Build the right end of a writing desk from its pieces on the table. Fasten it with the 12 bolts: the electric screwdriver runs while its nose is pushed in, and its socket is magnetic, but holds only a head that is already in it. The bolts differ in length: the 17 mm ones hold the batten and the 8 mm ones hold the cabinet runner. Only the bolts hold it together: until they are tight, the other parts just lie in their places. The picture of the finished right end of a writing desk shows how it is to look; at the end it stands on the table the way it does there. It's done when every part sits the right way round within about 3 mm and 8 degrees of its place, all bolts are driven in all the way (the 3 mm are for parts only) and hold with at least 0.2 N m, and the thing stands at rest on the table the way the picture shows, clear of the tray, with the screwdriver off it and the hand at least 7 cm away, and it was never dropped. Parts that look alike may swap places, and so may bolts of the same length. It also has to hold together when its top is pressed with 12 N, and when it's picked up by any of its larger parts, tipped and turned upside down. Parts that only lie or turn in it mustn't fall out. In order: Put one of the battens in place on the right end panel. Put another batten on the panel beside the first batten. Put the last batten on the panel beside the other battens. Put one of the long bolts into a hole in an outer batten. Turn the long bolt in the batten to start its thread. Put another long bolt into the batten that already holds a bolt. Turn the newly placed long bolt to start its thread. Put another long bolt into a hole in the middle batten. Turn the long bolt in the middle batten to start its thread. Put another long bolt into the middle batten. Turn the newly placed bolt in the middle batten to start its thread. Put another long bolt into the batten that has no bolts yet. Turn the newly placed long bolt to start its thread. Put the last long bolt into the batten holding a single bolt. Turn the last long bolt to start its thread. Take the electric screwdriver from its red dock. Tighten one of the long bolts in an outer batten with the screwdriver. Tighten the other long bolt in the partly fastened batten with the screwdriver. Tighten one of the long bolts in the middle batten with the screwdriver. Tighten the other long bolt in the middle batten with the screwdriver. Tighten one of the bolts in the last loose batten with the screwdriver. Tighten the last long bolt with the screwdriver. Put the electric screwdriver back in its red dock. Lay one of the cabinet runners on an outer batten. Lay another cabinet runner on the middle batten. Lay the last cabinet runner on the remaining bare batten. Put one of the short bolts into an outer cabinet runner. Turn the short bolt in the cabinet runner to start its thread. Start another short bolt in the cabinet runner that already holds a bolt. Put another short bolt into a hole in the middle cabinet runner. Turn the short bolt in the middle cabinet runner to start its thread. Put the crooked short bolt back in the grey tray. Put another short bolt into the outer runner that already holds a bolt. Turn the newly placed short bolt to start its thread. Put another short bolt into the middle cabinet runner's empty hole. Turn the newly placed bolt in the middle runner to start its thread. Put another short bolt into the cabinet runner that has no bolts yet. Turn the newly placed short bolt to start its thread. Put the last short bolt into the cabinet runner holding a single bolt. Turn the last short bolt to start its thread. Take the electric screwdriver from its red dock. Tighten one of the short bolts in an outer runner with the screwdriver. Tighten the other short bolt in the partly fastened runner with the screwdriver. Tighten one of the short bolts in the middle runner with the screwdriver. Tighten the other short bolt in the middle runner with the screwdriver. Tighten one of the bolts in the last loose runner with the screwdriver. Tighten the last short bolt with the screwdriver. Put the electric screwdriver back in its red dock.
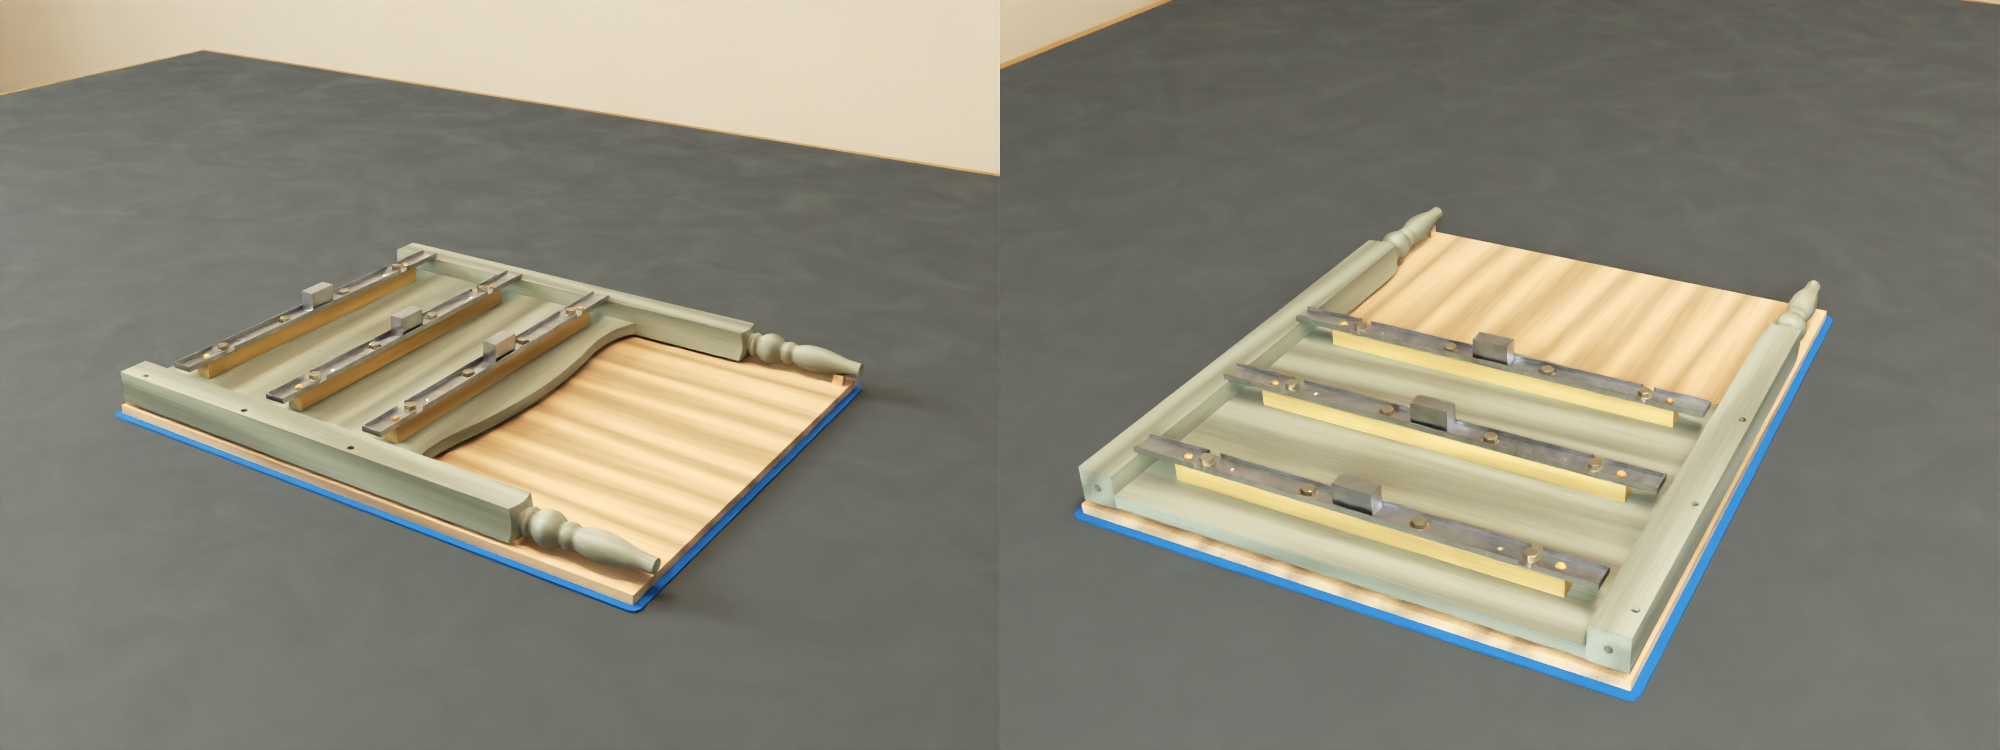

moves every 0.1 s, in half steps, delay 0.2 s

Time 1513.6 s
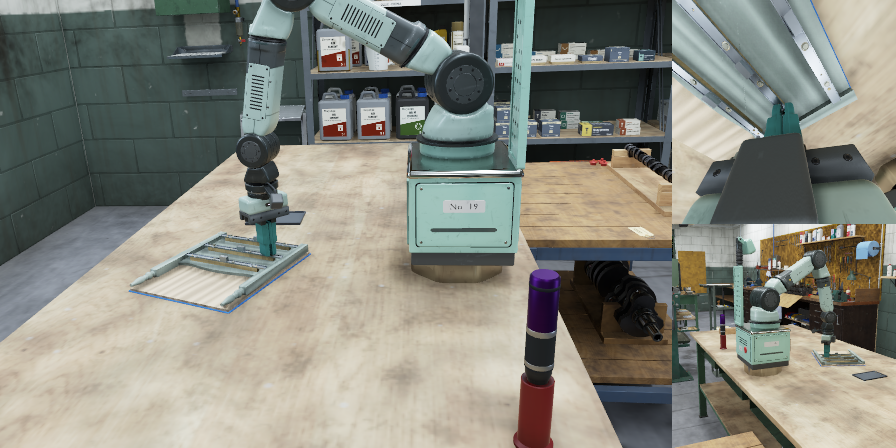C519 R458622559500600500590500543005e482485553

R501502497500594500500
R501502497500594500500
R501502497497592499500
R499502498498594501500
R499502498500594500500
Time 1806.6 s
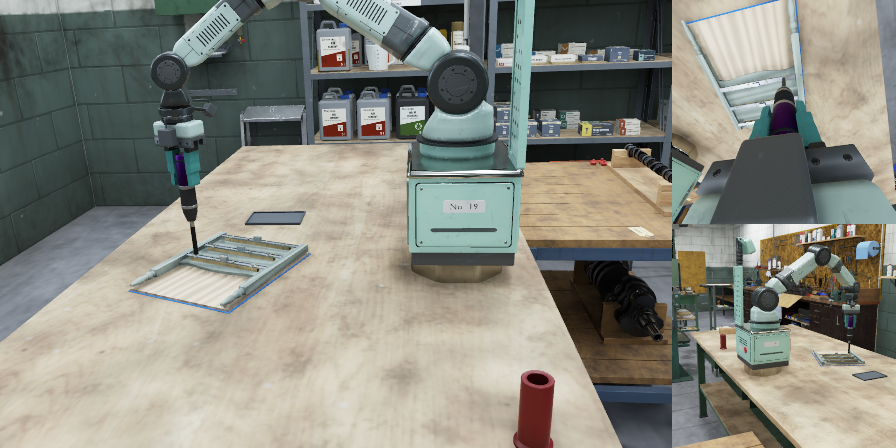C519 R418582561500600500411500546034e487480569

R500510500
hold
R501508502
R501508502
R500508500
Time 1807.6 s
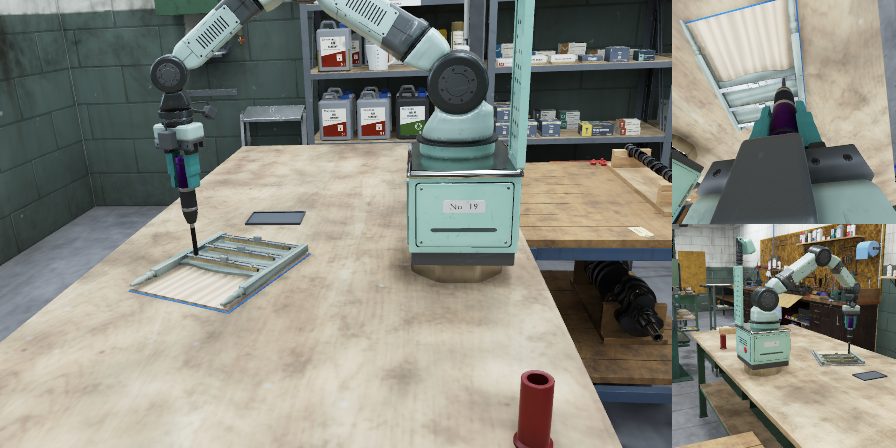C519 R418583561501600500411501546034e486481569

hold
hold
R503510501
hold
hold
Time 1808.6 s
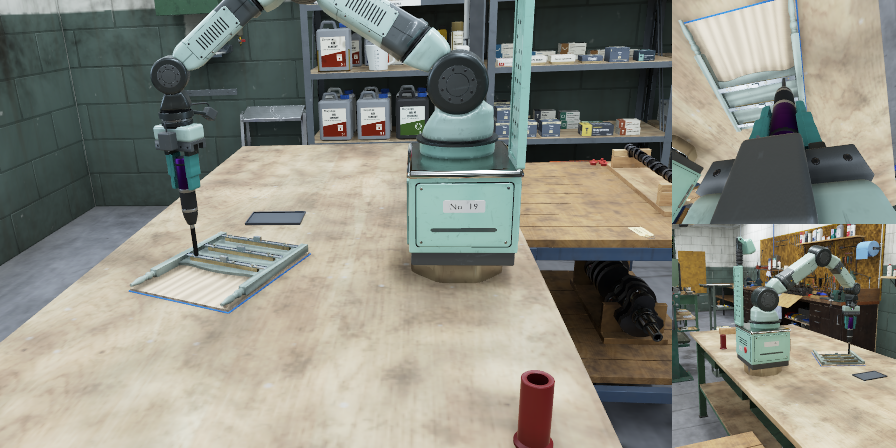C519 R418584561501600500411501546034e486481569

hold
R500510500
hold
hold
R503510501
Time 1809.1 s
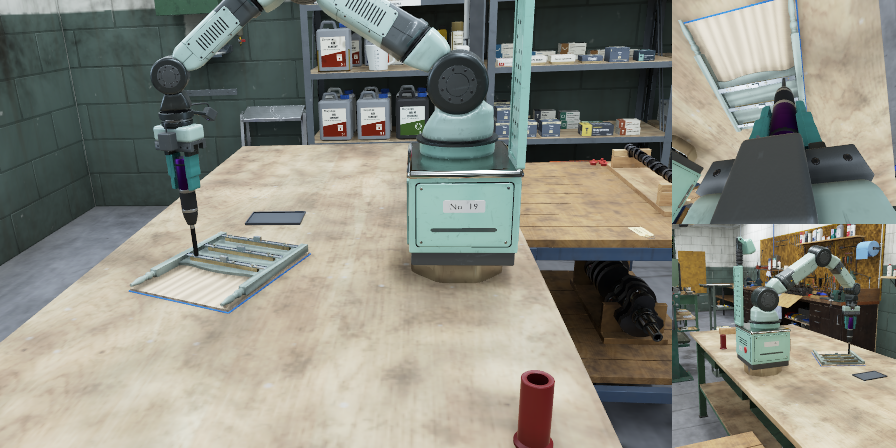C519 R418584561501600500411501546034e486481569

hold
hold
R500510500
hold
R500512500
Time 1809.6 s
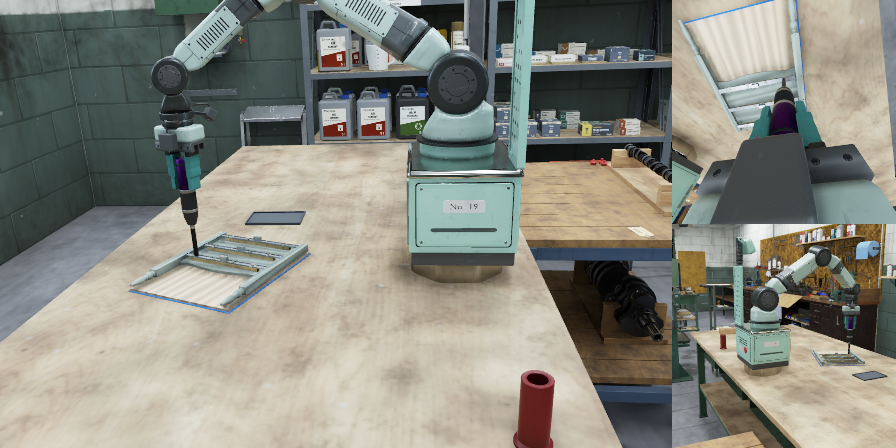C519 R418584561500600500411500546034e486481569

hold
R500510500
hold
hold
hold
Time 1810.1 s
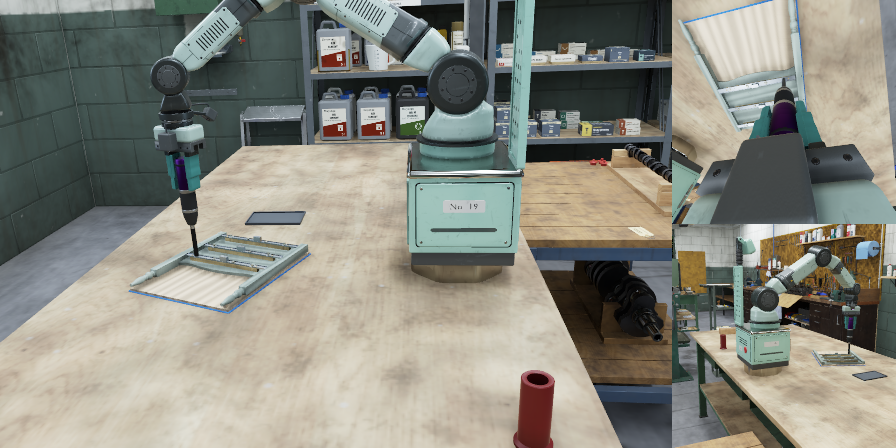C519 R418584561501600500411501546034e486481569

hold
hold
hold
hold
hold
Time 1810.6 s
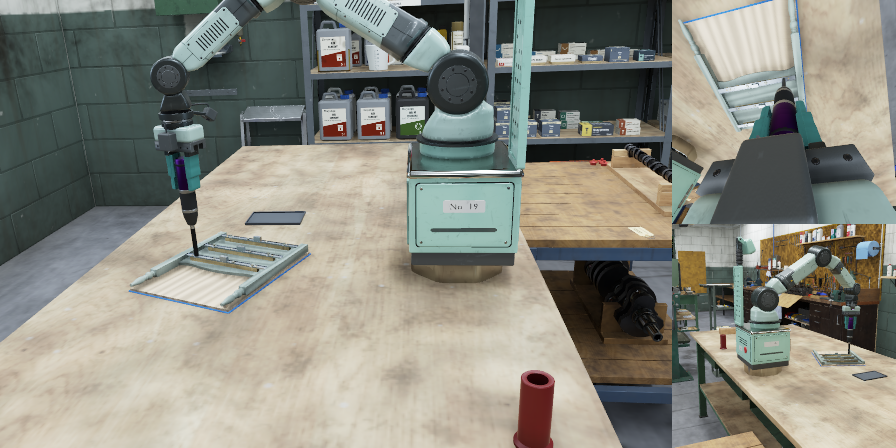C519 R418584561501600500411501546034e486481569

hold
hold
hold
hold
hold
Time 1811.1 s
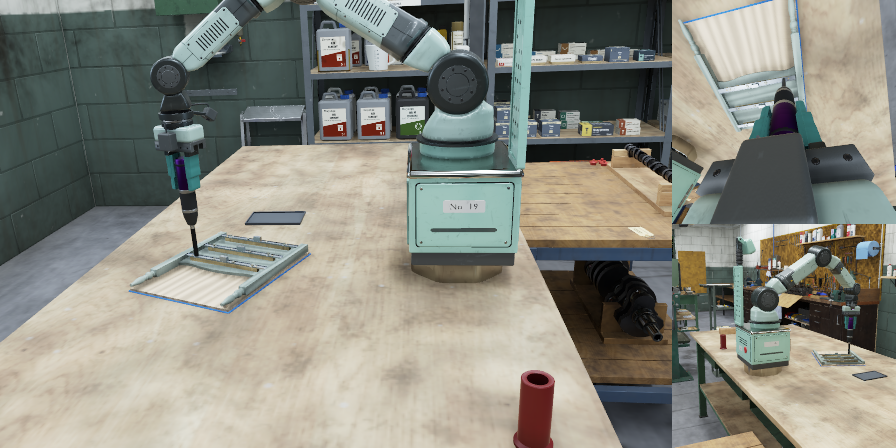C519 R418584561501600500411501546034e486481569

hold
hold
hold
hold
hold
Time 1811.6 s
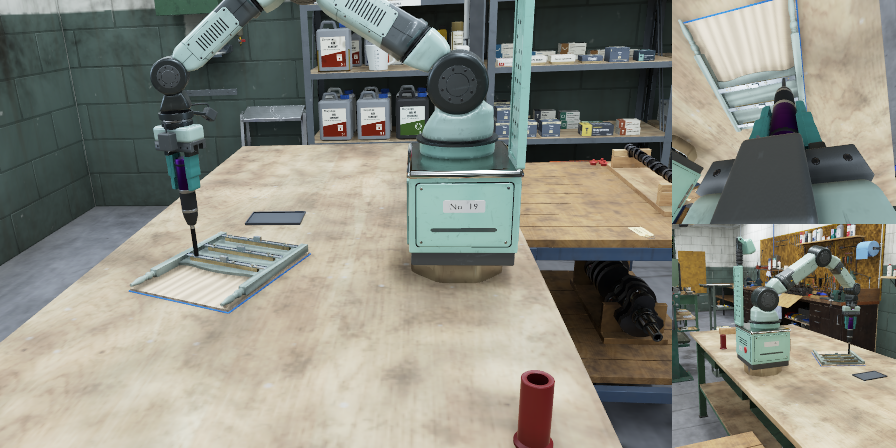C519 R418584561501600500411501546034e486481569

hold
hold
hold
hold
hold
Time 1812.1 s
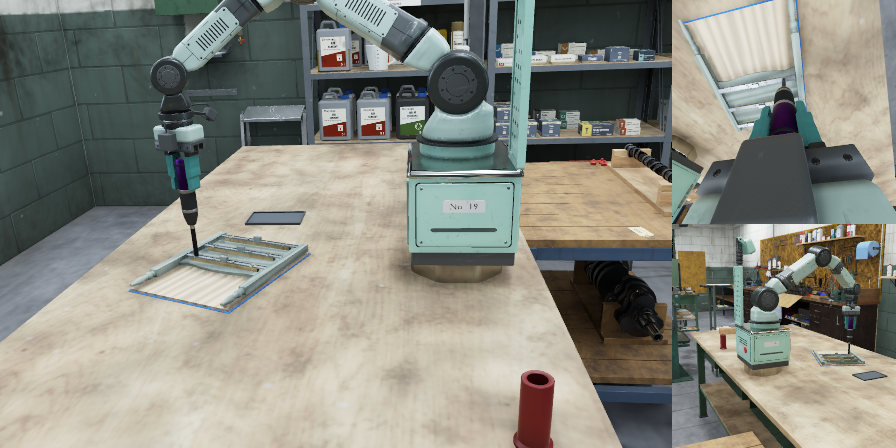C519 R418584561501600500411501546034e486481569

hold
hold
hold
hold
hold
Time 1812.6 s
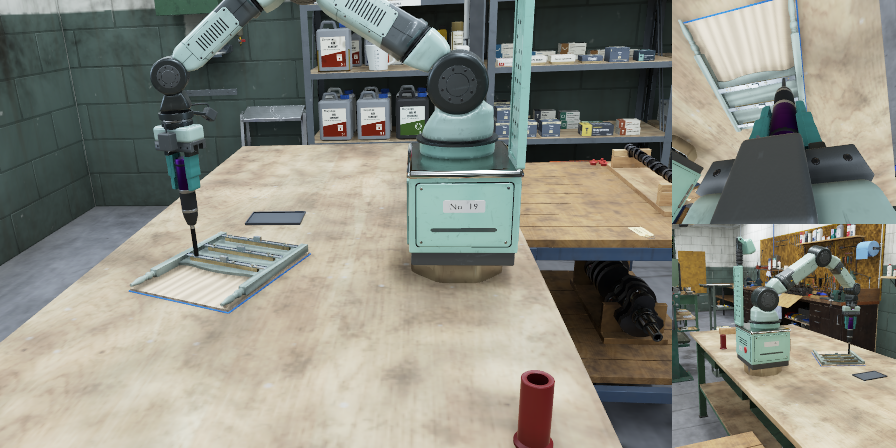C519 R418584561501600500411501546034e486481569

hold
hold
hold
hold
hold
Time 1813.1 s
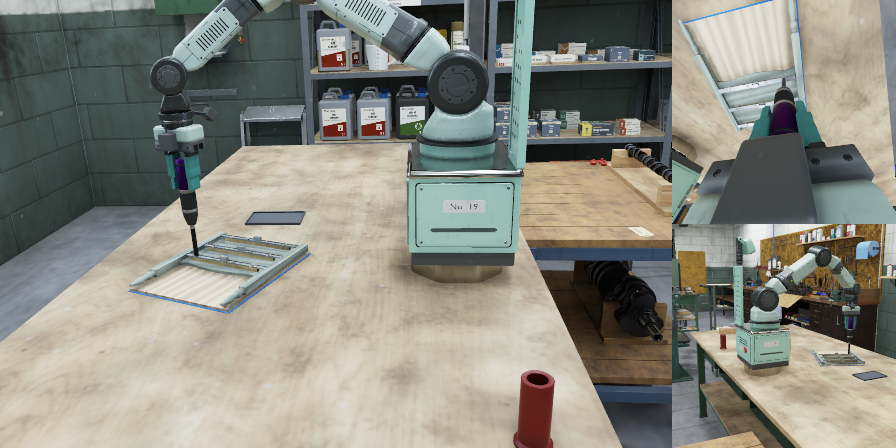C519 R418584561501600500411501546034e486481569

R501502502
R501490502
R504474509
R511462519
R518464536
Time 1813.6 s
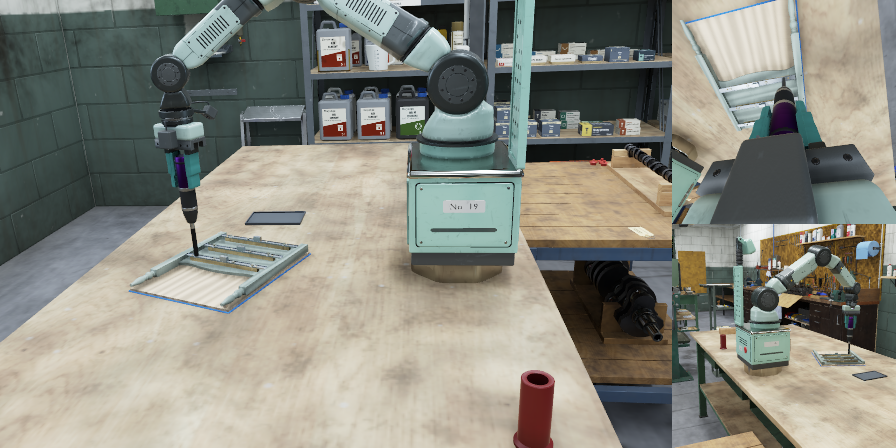C519 R418582562500600500411500546034e487479570

R523482547
R523498547
R521504539
R515506526
R511508517
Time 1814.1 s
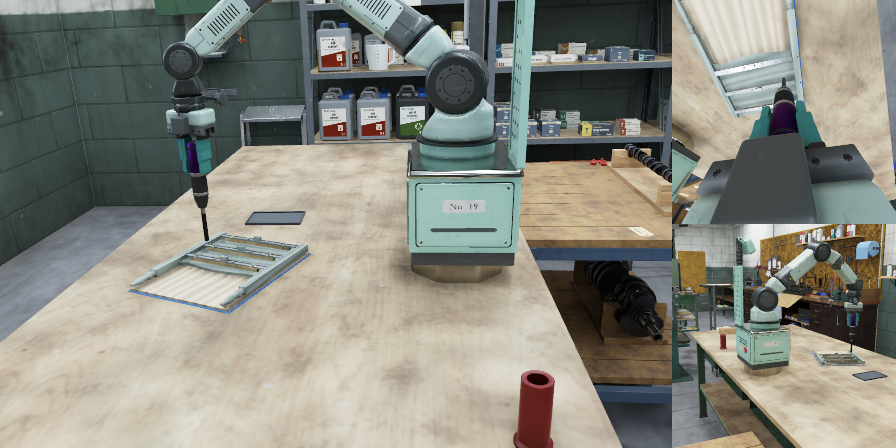C519 R423578573500600500411500546034e492475575

R505508511
R503508505
R501506502
R500506500
hold
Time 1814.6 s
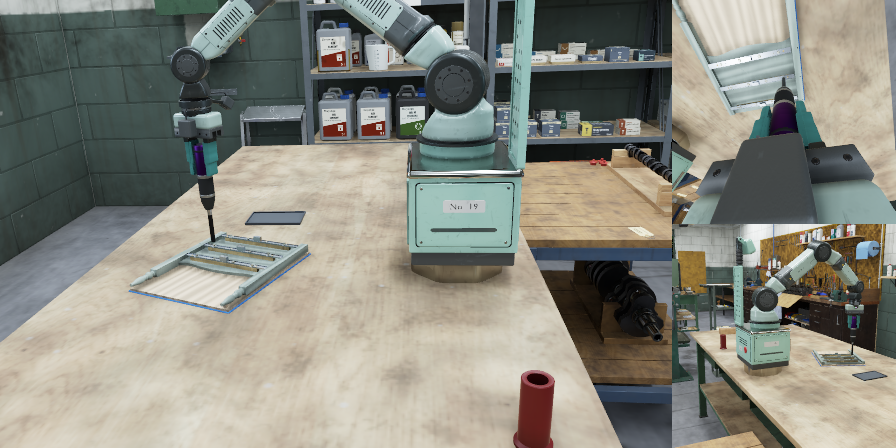C519 R425580576500600500411500546034e492475577

hold
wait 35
R502498499
R501498497
R499500498
R499502498
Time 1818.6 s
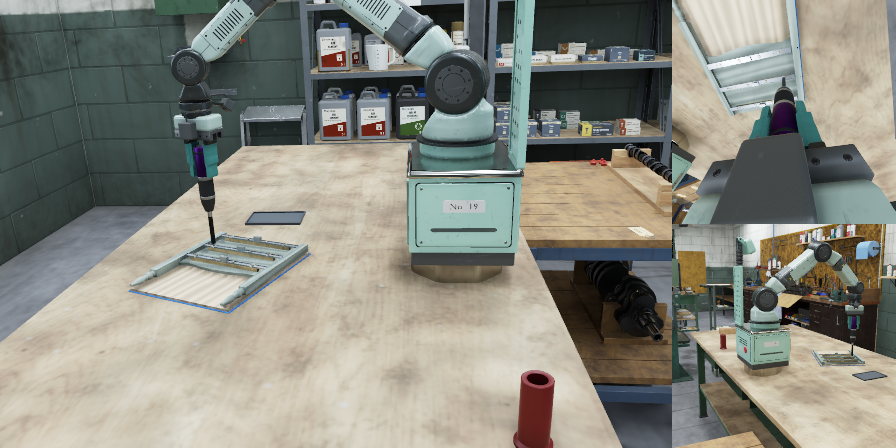C519 R425581575500600500411500546034e492475577

R500502500
R500500500
R500498500
hold
hold
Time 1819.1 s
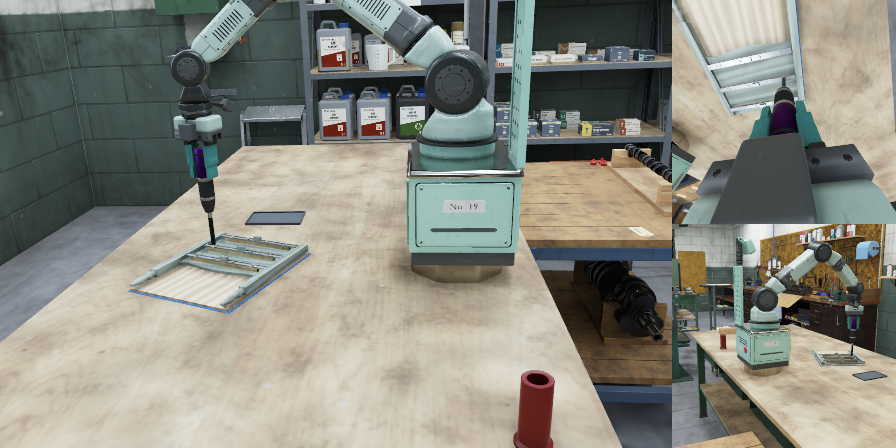C519 R425581575500600500411500546034e491476577

hold
hold
hold
hold
hold
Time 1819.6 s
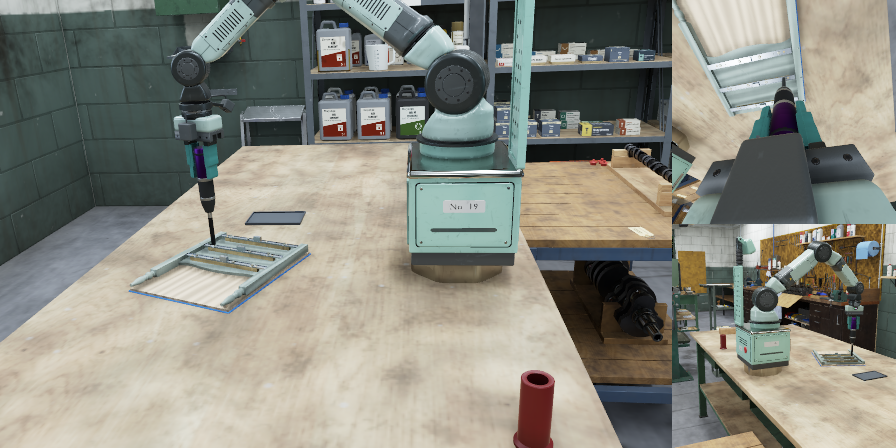C519 R425581575500600500411500546034e492476577

hold
R500502500
R500508500
R500512500
hold
